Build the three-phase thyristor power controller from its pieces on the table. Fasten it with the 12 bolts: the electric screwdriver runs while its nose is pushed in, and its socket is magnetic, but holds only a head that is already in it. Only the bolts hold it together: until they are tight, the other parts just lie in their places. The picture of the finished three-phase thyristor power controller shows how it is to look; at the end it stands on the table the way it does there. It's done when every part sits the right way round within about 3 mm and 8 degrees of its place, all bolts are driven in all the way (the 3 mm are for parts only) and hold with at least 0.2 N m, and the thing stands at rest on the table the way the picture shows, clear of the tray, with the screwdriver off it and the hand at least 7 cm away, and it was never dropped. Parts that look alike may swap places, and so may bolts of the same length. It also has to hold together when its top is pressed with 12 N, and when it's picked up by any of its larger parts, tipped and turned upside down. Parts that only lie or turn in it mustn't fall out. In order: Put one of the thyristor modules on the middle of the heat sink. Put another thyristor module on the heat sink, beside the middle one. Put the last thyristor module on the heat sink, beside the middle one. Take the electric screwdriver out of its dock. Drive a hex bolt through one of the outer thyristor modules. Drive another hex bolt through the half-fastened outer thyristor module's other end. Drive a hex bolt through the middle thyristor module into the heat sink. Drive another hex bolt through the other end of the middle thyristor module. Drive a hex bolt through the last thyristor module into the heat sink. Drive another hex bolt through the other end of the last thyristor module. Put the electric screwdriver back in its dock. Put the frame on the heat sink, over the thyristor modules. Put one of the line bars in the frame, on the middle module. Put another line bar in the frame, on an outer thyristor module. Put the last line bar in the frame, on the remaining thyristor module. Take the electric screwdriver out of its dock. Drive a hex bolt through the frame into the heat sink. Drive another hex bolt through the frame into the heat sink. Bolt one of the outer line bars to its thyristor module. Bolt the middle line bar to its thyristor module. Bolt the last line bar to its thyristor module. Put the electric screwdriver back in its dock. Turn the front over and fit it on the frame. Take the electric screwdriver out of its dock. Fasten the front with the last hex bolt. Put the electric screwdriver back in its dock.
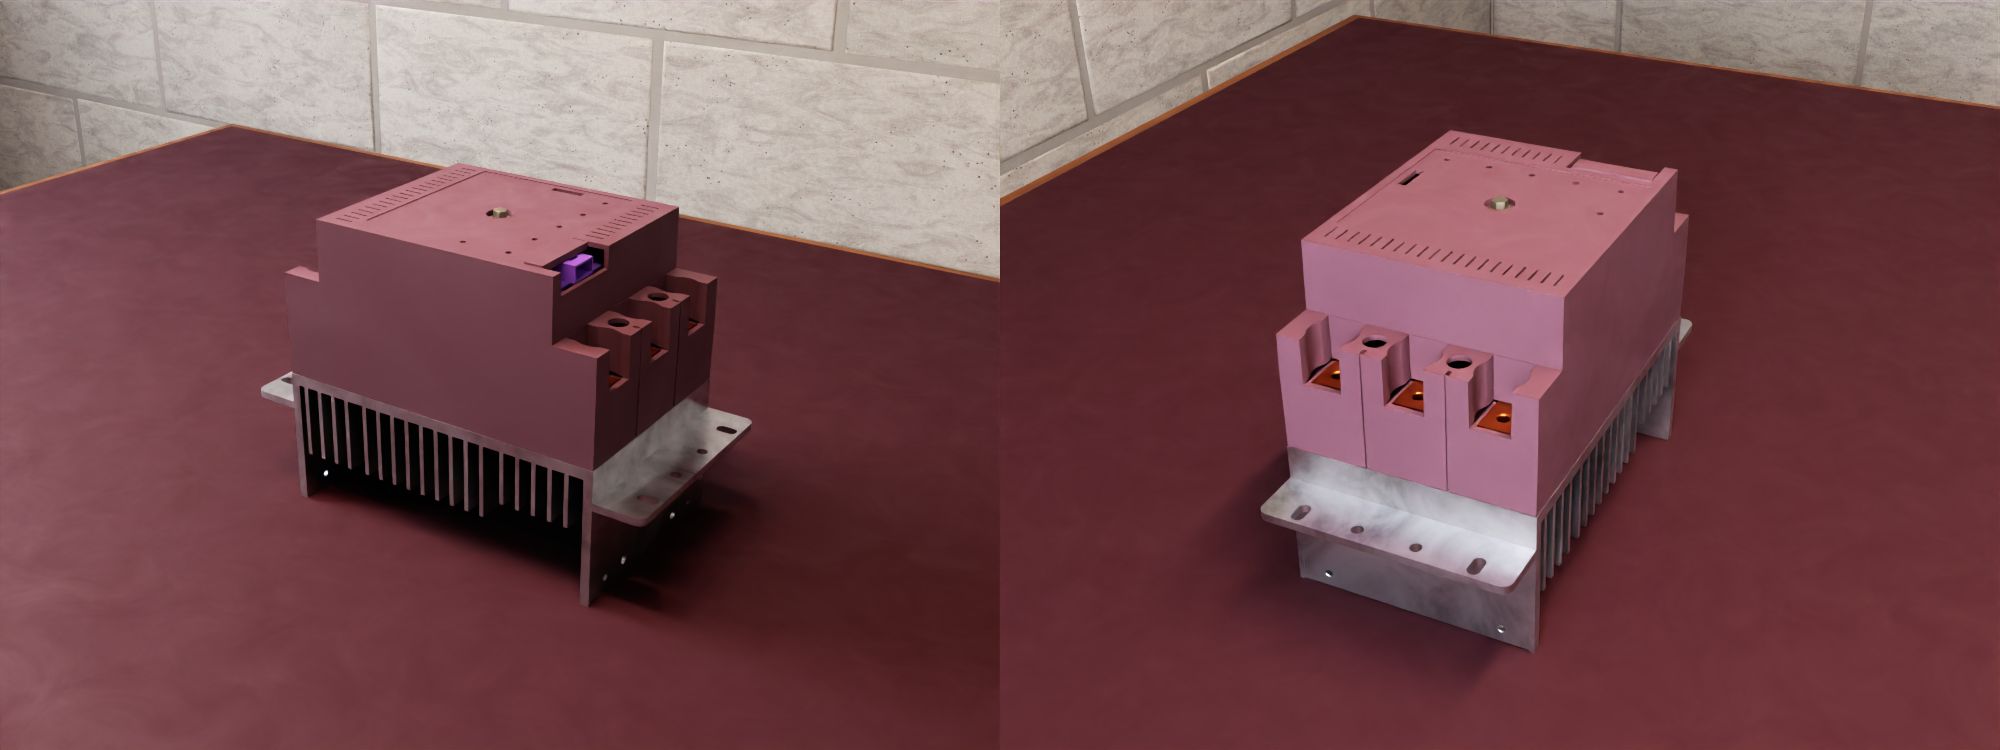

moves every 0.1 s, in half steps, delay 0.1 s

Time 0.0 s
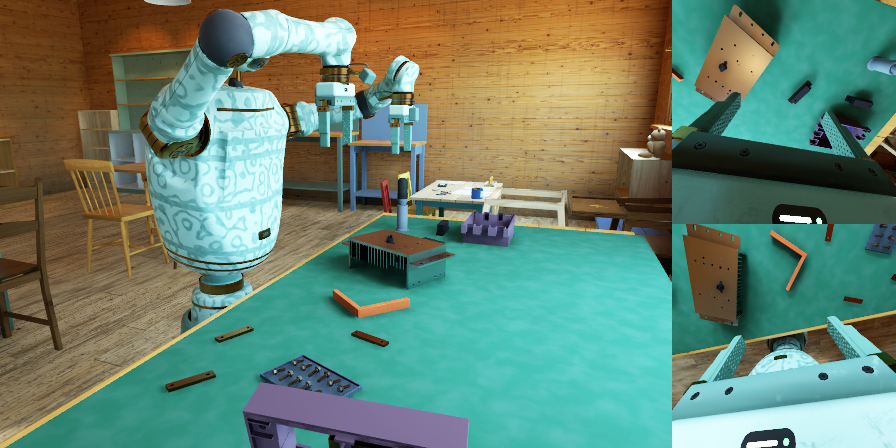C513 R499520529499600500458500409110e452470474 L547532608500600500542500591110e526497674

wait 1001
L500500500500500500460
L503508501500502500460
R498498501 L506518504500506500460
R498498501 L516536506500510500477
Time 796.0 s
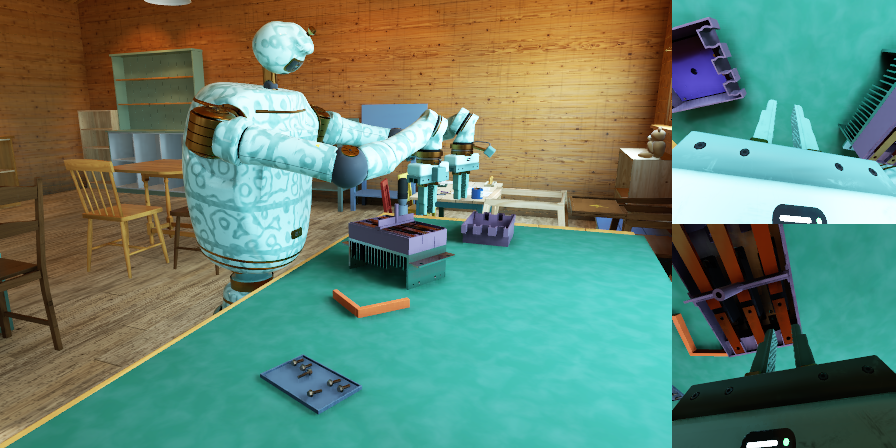C513 R558568564501600501578499563021e504531518 L593567613500600500422500438021e551529670

R498498501 L488484523500476500539
L480476539500458500500
L472468556500440500500
L466458567500426500500
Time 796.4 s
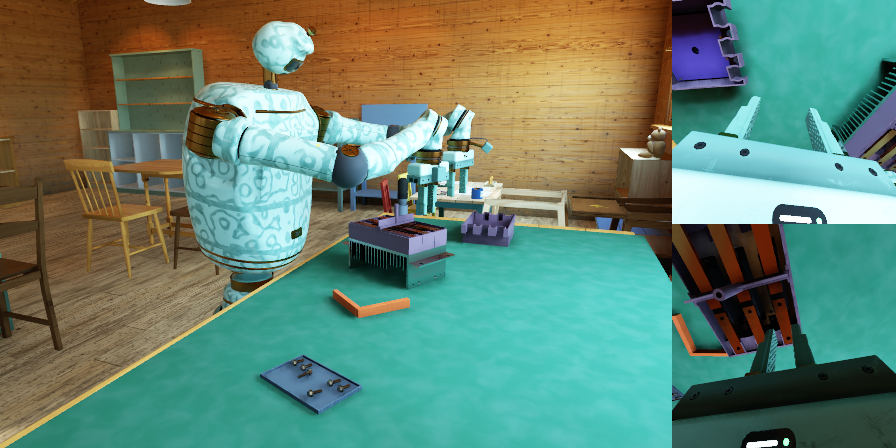C513 R558568564501600501578499563021e504531518 L590564618500600500435500424062e549525676

L462458575500420500500
L463466581498418501500
L464474583499416503500
L461484586501416502500
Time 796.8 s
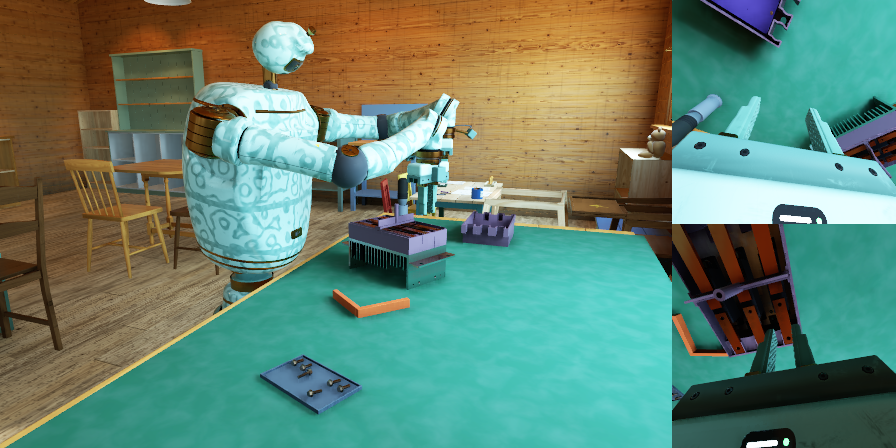C513 R558568564501600501578499563021e504531518 L583556635501600499489500401062e540517691

L459494587501416502500
L458500585501418502500
L460502585501418502500
L461504586500418500500
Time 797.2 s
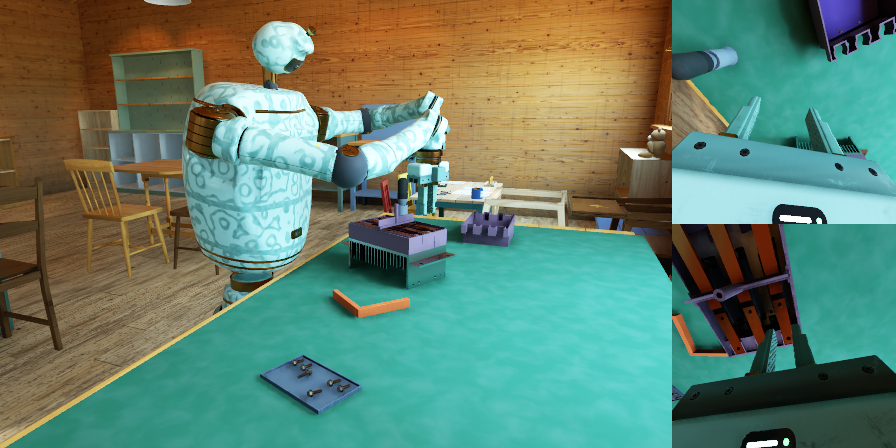C513 R558568564501600501578499563021e504531518 L574554653501600500551499414062e525511705

L461506586500418500500
L461508586501418502500
L463508581501422502500
L466508573500430500500
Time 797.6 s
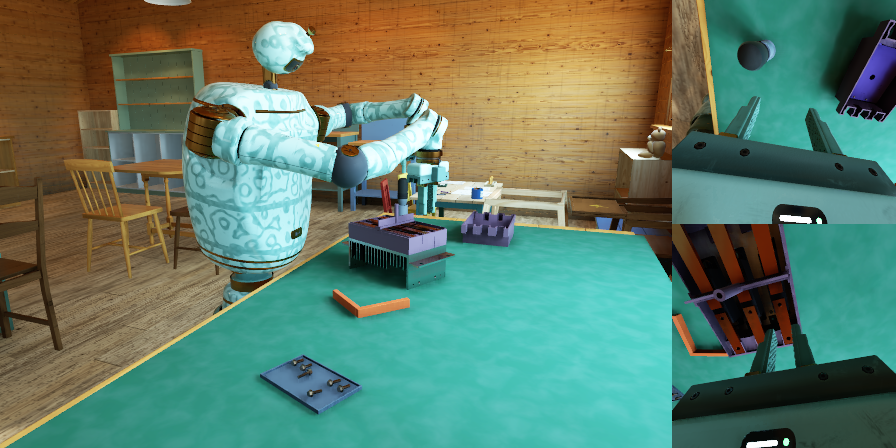C513 R558568564501600501578499563021e504531518 L566556673501600500592499462062e506506714

L471508560500442500500e448488511
L482506538500462500500
L490504522500478500500
hold
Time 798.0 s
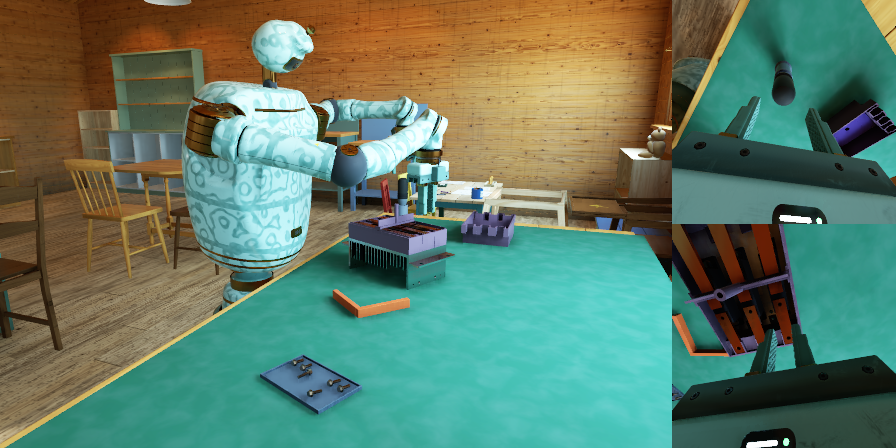C513 R558567564501600501578499562021e504530519 L560558686501600499600499504062e495502717

L498498501
hold
hold
hold
hold
